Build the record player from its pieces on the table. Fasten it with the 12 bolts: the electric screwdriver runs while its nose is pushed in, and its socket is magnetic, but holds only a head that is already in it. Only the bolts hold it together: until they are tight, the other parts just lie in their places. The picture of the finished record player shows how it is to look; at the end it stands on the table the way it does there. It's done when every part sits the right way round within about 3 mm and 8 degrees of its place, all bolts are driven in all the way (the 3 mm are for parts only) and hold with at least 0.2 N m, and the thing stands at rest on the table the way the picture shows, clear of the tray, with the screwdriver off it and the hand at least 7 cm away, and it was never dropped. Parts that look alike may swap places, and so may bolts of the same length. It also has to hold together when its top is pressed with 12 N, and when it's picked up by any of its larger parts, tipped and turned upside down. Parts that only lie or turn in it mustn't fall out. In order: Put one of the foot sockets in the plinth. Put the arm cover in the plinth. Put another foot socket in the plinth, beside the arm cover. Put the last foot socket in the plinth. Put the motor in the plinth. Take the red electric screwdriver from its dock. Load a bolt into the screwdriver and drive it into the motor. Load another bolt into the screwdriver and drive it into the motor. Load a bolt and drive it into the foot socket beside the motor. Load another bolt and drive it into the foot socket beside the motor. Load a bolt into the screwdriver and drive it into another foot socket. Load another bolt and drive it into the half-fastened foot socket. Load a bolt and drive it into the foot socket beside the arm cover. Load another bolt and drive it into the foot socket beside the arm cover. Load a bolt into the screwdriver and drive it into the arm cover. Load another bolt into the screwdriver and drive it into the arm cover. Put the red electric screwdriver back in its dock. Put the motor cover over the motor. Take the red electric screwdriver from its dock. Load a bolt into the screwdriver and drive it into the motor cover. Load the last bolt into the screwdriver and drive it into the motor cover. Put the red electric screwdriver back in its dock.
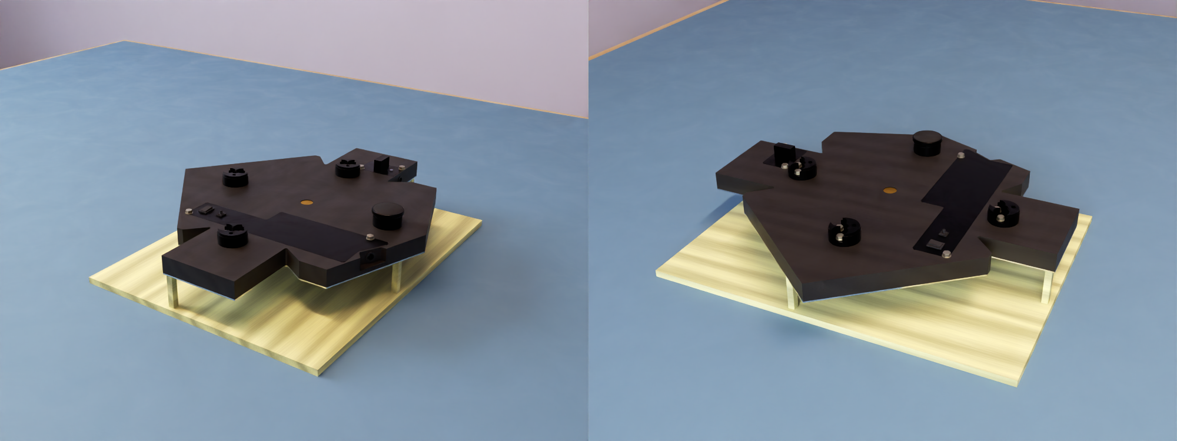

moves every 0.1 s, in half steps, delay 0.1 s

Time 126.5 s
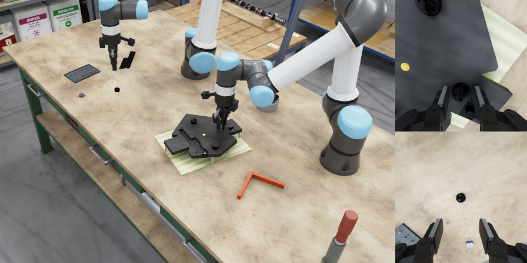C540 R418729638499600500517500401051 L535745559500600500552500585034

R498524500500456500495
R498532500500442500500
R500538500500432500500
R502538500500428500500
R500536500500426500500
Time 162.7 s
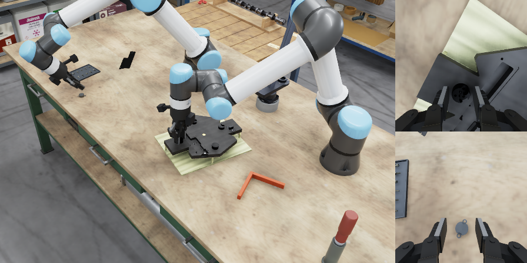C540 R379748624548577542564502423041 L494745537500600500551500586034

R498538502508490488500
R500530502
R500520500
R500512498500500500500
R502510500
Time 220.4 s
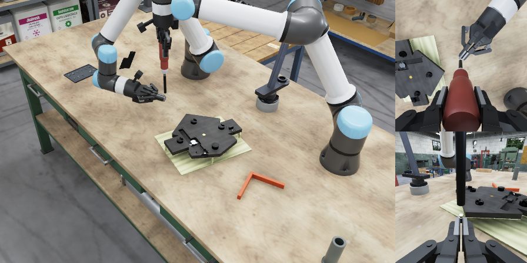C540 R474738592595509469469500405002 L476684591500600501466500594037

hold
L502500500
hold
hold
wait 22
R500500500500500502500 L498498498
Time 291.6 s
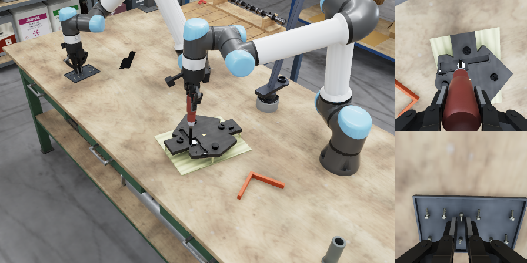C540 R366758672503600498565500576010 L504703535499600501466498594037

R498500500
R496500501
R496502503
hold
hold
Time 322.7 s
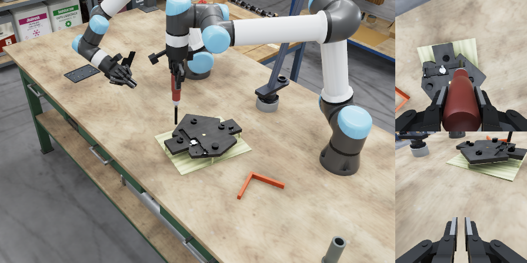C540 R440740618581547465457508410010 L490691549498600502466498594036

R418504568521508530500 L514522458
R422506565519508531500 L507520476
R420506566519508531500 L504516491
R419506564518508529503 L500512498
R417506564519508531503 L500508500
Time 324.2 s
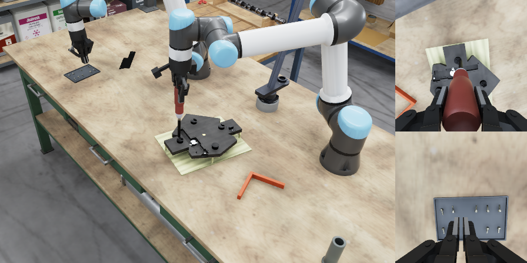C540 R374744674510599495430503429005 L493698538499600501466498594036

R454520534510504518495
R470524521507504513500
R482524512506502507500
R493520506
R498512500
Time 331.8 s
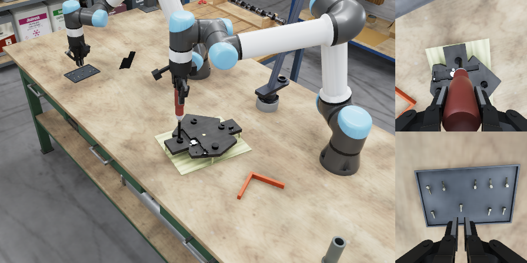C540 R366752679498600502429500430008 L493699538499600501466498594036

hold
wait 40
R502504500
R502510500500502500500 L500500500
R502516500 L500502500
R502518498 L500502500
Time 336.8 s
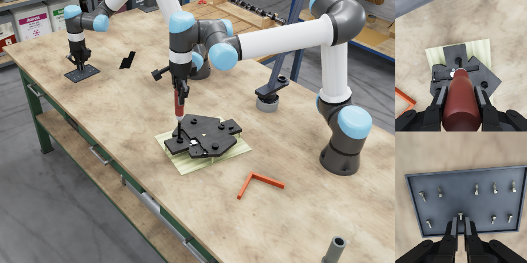C540 R367758678498600502427500431008 L493700538499600501466498594036

R500502500
hold
hold
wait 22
R500500500500500500503
R500500500500500500503 L500502500
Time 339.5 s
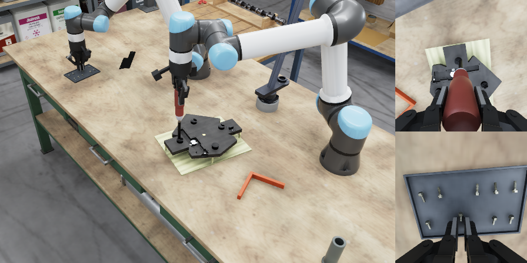C540 R367758678497600502427500431008 L493700538499600501466498594036

R500500500500500500496 L500504500
L500506500
L500510500
R502500498 L500510500
L500510500
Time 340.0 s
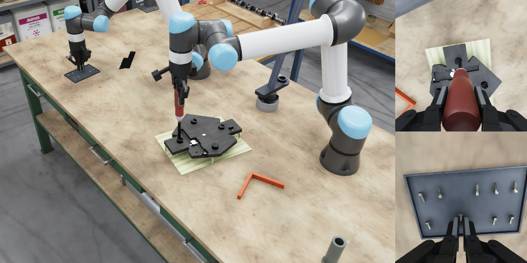C540 R367758678497600502427500431006 L493700538499600501466498594036

R502500498
R502502498 L500510500
hold
hold
hold
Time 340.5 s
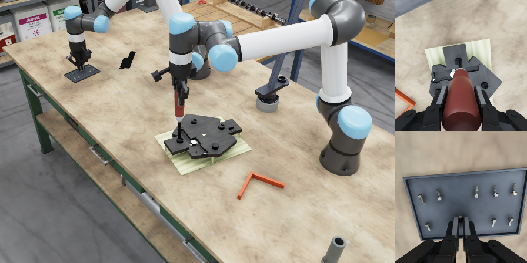C540 R367759678497600502427500431006 L493701538499600501466498594036

hold
hold
hold
hold
hold
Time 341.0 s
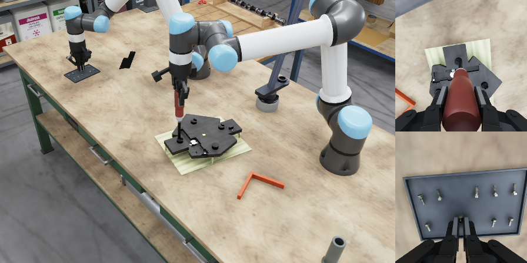C540 R367759678497600502427500431006 L493701538499600501466498594036

hold
hold
hold
hold
hold
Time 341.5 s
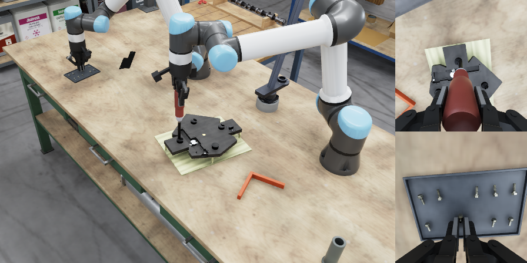C540 R367759678497600502427500431006 L493701538499600501466498594036

R502500500500500500494
hold
R500500500
hold
hold
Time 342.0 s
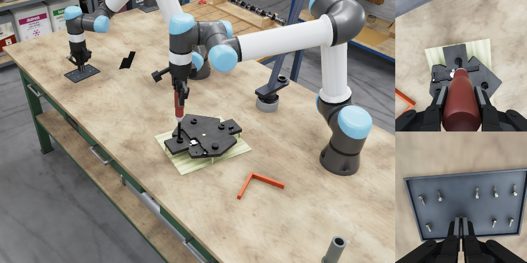C540 R367759678497600502427500431002 L493701538499600501466498594036

hold
hold
hold
hold
L500508500
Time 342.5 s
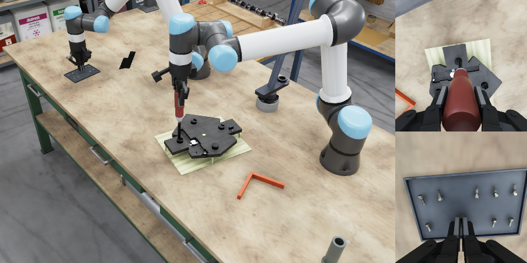C540 R367759678497600502427500431002 L493701538499600501466498594036

hold
hold
L498508500
hold
hold
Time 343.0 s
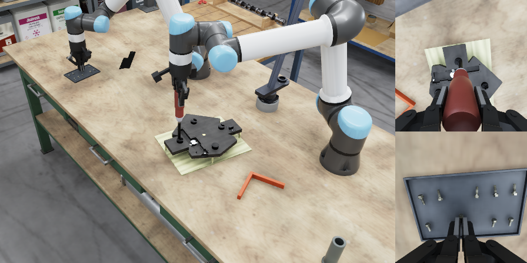C540 R367759678497600502427500431002 L493701538499600501466499594036

hold
L500508500
L500508502
hold
hold
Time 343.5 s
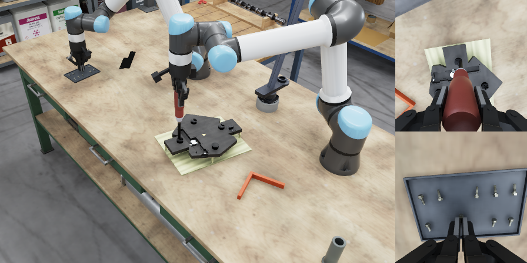C540 R367759678497600502427500431002 L493701538499600501466499594036

L500508500
hold
hold
L500508500
hold
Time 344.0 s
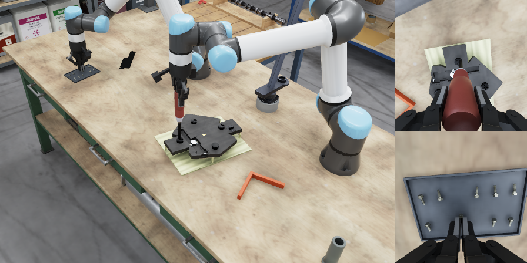C540 R367759678497600502427500431002 L493702538499600501466499594036

hold
hold
hold
hold
hold
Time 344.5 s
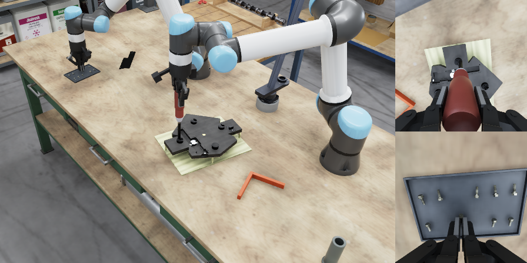C540 R367759678497600502427500431002 L493702538499600501466499594036

hold
hold
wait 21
R500502500
R500504500500500500507
R500504500
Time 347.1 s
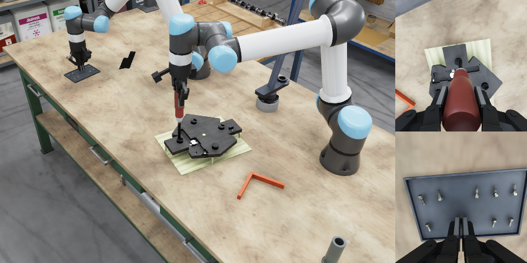C540 R367759678497600502427500431002 L493702538499600501466499594036

hold
hold
R500504500500500500490
hold
hold
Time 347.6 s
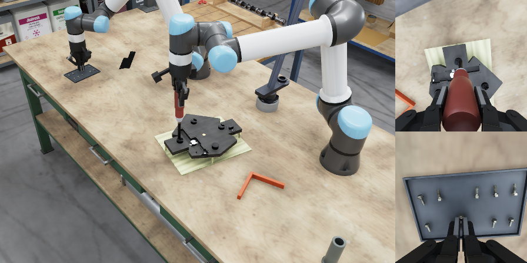C540 R367759678498600502427500431002 L493702538499600501466499594036

hold
hold
hold
hold
hold
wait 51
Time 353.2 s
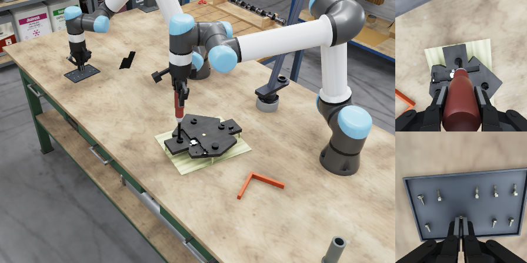C540 R367759678498600502427500431002 L493702538499600501466499594036

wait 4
R500502500
R500498500 L500502500
R502492500 L500496498
R504478497500500498500 L500482500
R509468494499500496500 L498468502
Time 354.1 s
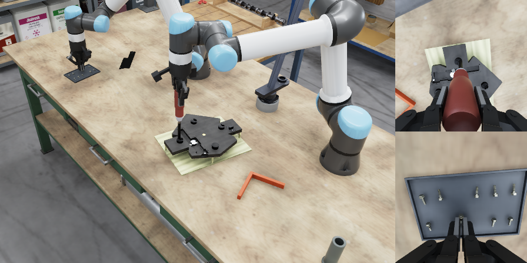C540 R368758678498600502427500431002 L493701538499600501466498594036

R519460484496498493500 L496450511
R533462473492496489500 L492448520
R548466463488494484500 L487452537
R560472455487494478500 L482456553
R572482442484492473500 L478464570
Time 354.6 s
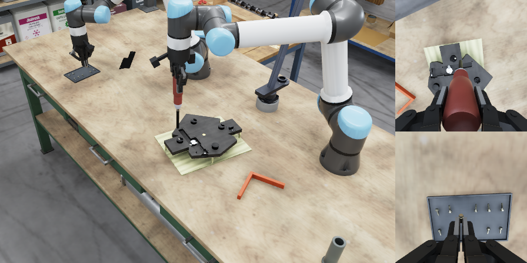C540 R376748671507600496430502429002 L491689544499600501466498594036

R578490435481492469500 L472472581
R582494432481492469500 L470480590
R582492432481490469500 L470486590
R582492432481490469500 L468488591
R584494433481492469500 L470488590
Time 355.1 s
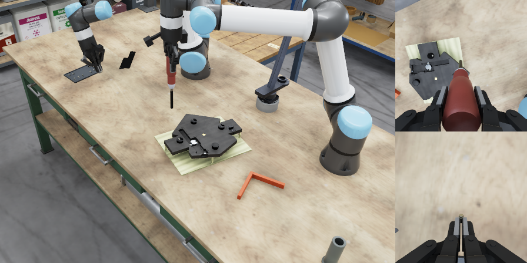C540 R397746653533593482437508423002 L484683567499600501466499594036

R586494431481492467500 L473492587
R586494431479492468500 L478496578
R588492433479490470500 L481502563
R586492435481490469500 L485506546
R585492435481492469500 L490510529
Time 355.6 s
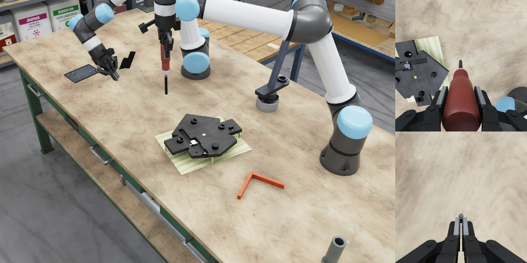C540 R421744635558576472446510416002 L477682588499600501466499594036

R583494436481492469500 L493512518
R583492436479492470500 L495510507
R581492436481492469500 L498506500
R583494436481492469500 L500502498
R581494438481492469500
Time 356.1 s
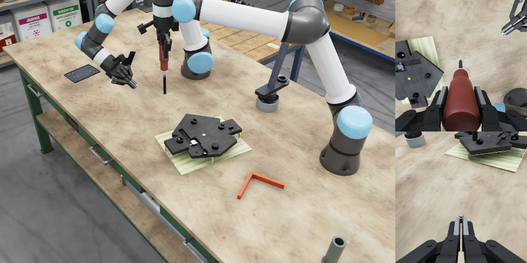C540 R443742617578553467456509411002 L476685591499600501466498594036

R579496437481492469500
R577494437481492469500
R577492439482492471500
R572488444482494473500
R562490452485494477500
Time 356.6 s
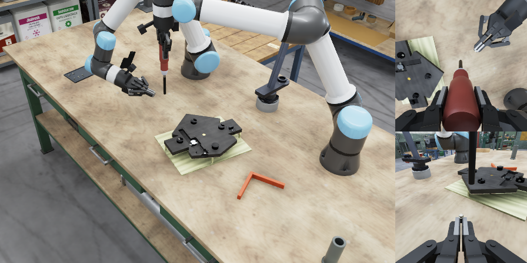C540 R464740601591525467465504406002 L476685591499600501466498594036

R549494461488496480500
R533496473491498488500
R521498481494498491500
R510500490
R503500495
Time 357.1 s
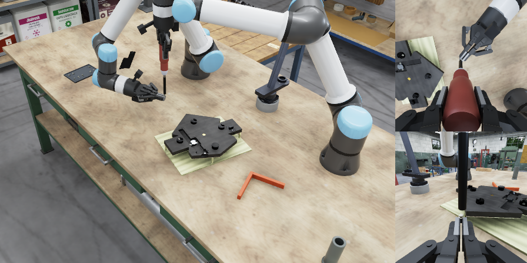C540 R474738593595510469469500405002 L476685591499600501466498594036

hold
R500500500
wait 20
L500500500
L500502500
L500504500
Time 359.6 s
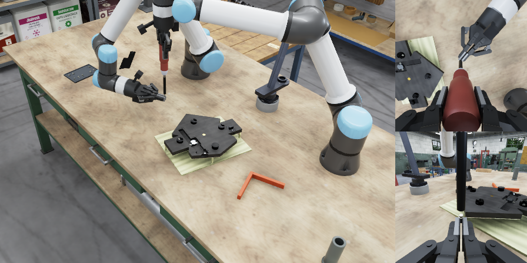C540 R474738592595509469469500405002 L476685591499600501466498594036

L502504500
L502504500
L500504500
L500506498
L500506500
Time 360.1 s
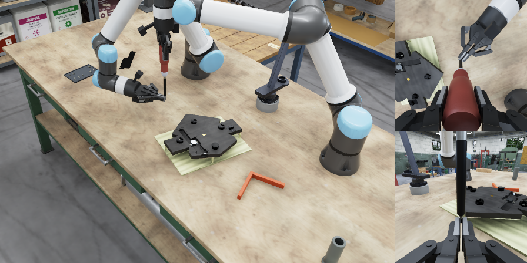C540 R474738592595509469469500405002 L476687591499600501466498594036

L500504500
L500506500
L500508500
L500510500
L500510500
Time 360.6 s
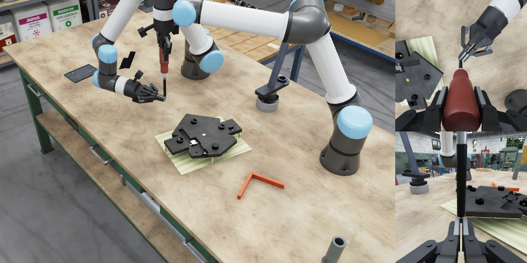C540 R474738592595510469469500405002 L476688591499600501466498594036

hold
hold
L498502500
L496496503
hold
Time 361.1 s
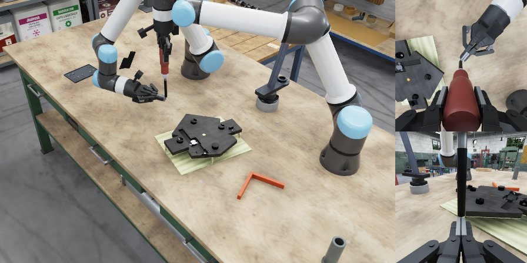C540 R474738592595510469469500405000 L476689591500600500466500594036

hold
hold
hold
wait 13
R500500500500500500514
R500500500500500500509
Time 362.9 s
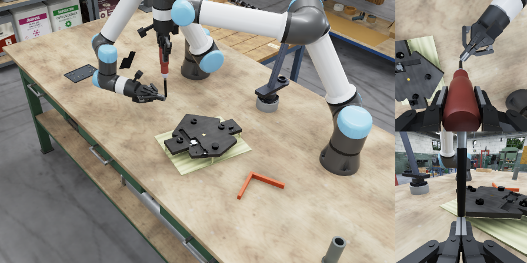C540 R474738592595509469469500405000 L476688591500600500466500594036

hold
hold
hold
hold
hold
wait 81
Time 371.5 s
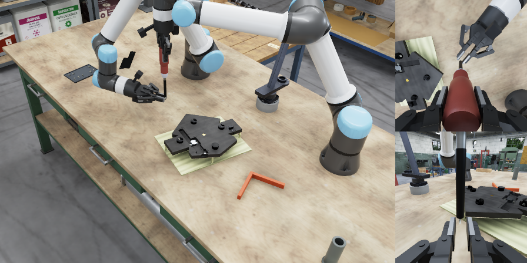C540 R474738592595509469469500405015 L476689591499600501466498594036

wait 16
R502498500
hold
hold
R494500501 L502496498
R491498504 L501494494
R480498510498496502500 L505492485
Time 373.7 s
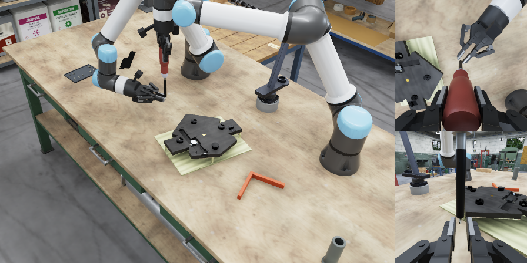C540 R473738592595509469469500405015 L476688591499600501466498594036

R471498516495492505500 L511492473
R455498528488486509500 L518492457
R442500537482478514500 L523496444
R430502547475468519500 L526498429
R422506557470458525500 L530502418
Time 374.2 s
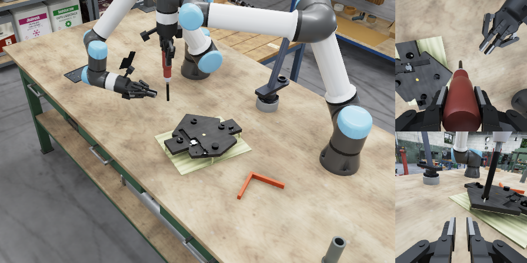C540 R462737600597516480482488402015 L480687580499600501466498594036

R419508562467454527500 L533504413
R415508565463452530495 L534504411498500500500
R414508565462450533500 L534504411
R415508563464450532500 L533506415
R413508563464448532500 L530510418498500500500
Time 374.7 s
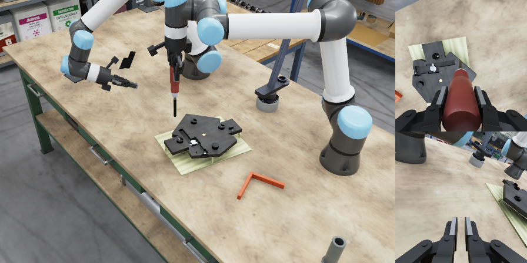C540 R439739617591541511529458414010 L489689556498600501466498594036

R415508563464448532500 L527514425
R415508561464450532500 L524518438
R411508562462450534500 L518520449
R412508559464450534503 L511520467
R412506559464450534500 L508518480
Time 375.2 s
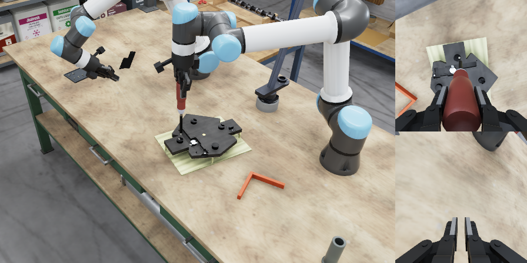C540 R416742634565571527574450454012 L495694539498600501466498594036

R410508560464450534494 L504514489
R410508560462450534500 L501508496
R410506560462450534500 L500504500
R410504560462452534500
R418506556464454534500
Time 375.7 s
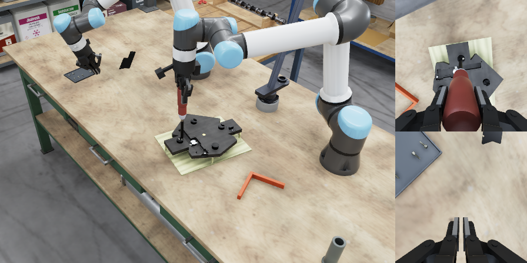C540 R392744650529594520595469508005 L496697537498600501466499594036

R423508553468456531500
R437514542475464526500
R452520533480474521495
R468524521485482515500
R482524512490488510500
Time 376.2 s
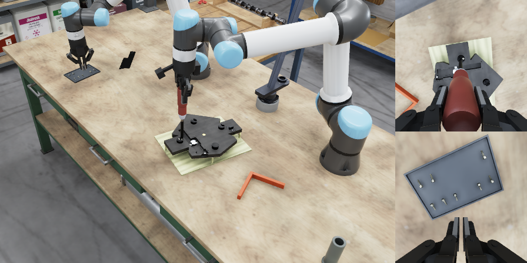C540 R375747662504600501590496543000 L496697537498600500466499594036

R493522504
R498516502
R500508500
hold
hold
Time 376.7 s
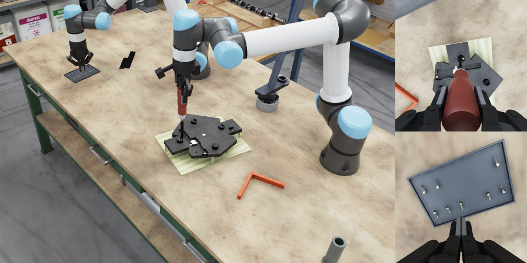C540 R373751663501600498589500546000 L496697537498600500466499594036

hold
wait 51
R500504500
R498510502500502500500 L502498498
R497518505 L502500498
R497524505 L500502500
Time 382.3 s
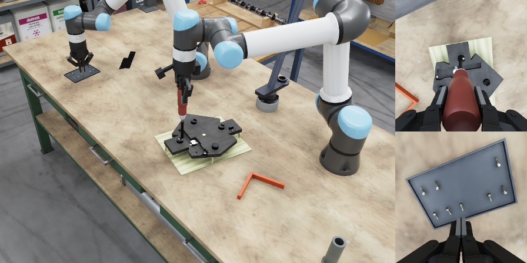C540 R373753664501600498589500545000 L496697537498600500466499594036

R498522500 L500502500
R498516498500502500500 L500502500
R498510500
R498510502 L500502500
R497504507 L500502500
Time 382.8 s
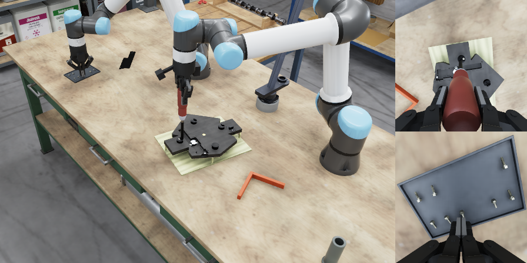C540 R372757664501600498590500544000 L496698537498600500466499594036

R496502509 L500502500
R494500511
R494500511
R496494509
R499488504500496500497
